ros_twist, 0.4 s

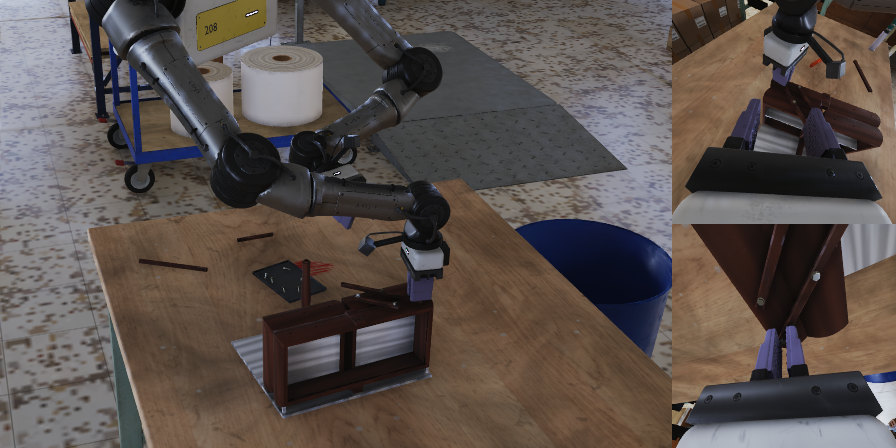R 553 -49 182, 1 0 -100, -72 69 0, 10. L 392 -4 274, 90 -25 -36, -27 -96 0, 54. Base. Camera 1321 -1507 1174, -49 74 -46, 83 56 2

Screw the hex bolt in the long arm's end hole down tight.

right_twist: {linear: {x: -0.002, y: 0.001, z: -0.003}, angular: {x: 0.00, y: 0.00, z: 2.23}}
right_gripper: {position: 0.010}
left_twist: {linear: {x: 0.000, y: 0.000, z: 0.000}, angular: {x: 0.00, y: 0.00, z: 0.00}}
left_gripper: {position: 0.054}
cmd_vel: {linear: {x: 0.000, y: 0.000}, angular: {z: 0.000}}
